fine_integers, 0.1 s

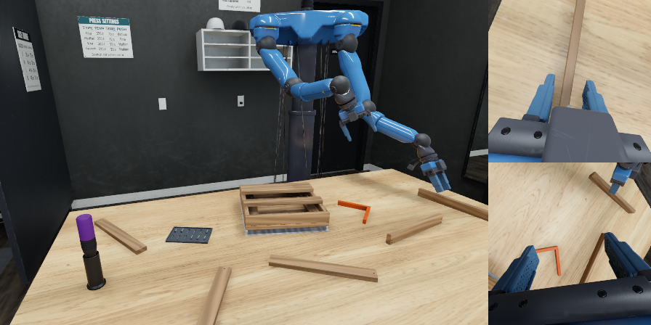R 552 254 1074, -13 48 -87, 18 87 46, 94. L 500 624 831, 44 37 -82, 64 -77 0, 42. Base. Camera 1814 15 1317, -93 -20 -30, -20 98 -1
55183,25384,107380,-2142,-28745,-7282,9400,49956,62389,83084,-26446,-9570,-8375,4247,0,0,0

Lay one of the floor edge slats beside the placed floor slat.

55191,25388,107374,-2141,-28745,-7283,9400,49961,62410,81701,-26449,-9567,-8373,4247,-8,13,2
